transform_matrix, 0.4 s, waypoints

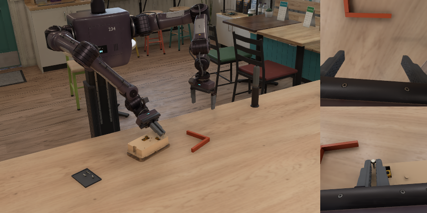R 503 108 837, 82 30 -48, 34 -94 0, 8. L 466 353 912, 0 1 -100, -94 -34 0, 109. Base. Camera 1919 -507 1662, -84 36 -41, 42 91 -5
right matrix: 0.450 0.343 0.824 0.503 0.160 -0.939 0.304 0.108 0.878 -0.005 -0.478 0.837; gripper: 0.008
left matrix: 0.341 -0.940 0.001 0.466 -0.940 -0.341 0.009 0.353 -0.008 -0.004 -1.000 0.912; gripper: 0.109
base: 0.000 0.000 0.000

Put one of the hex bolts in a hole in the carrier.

right matrix: 0.449 0.343 0.825 0.503 0.160 -0.939 0.304 0.108 0.879 -0.004 -0.477 0.835; gripper: 0.000
left matrix: 0.341 -0.940 0.001 0.466 -0.940 -0.341 0.010 0.354 -0.009 -0.004 -1.000 0.912
